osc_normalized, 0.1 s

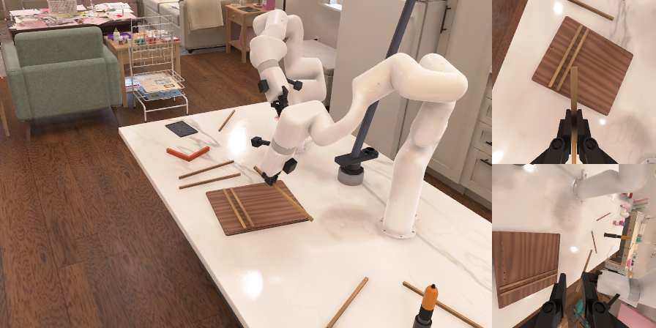R 304 -52 1091, 0 70 -71, 0 71 70, 22. L 461 151 969, 0 -37 -93, -94 -30 13, 6. Camera 1141 1252 1740, -41 -77 -49, -89 46 2

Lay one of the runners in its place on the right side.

[0.000, -0.001, 0.000, 0.000, 0.000, 0.000, 0.51, -0.014, -0.040, 0.037, -0.037, 0.039, 0.096, 1.00]
